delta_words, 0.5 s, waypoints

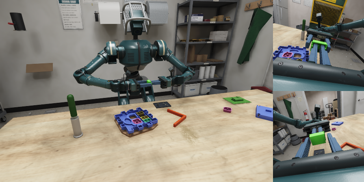R 68 270 855, 98 0 22, 22 0 -98, 52. L 86 270 861, -97 0 -25, -25 0 97, 9. Base. Camera 466, -1 35 94, 100 2 0

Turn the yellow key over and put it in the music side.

R left 8 near 2 tipaway 0 L right 4 tipaway 0 close 8 B500500500
